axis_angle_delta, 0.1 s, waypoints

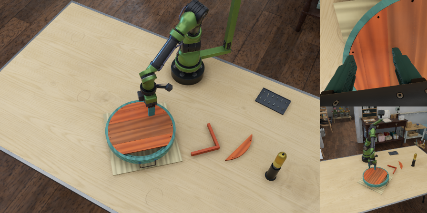R 226 -261 110, 0 -1 -100, 100 1 0, 64. Camera 1132 -463 1468, -54 15 -83, 28 96 -1

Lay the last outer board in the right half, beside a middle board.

position: 6.3 7.5 0.0; rotation: 0.04 -0.03 1.00 6.6
